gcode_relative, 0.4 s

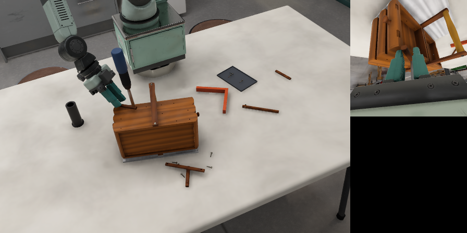R 367 -242 173, 42 39 -82, -69 72 -1, 20. Camera 1240 -337 920, -67 22 -70, 39 92 -8

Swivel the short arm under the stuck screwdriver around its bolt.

G91 G1 X-0.4 Y0.9 Z0.0 A0.2 B0.0 C-0.3 S19.7
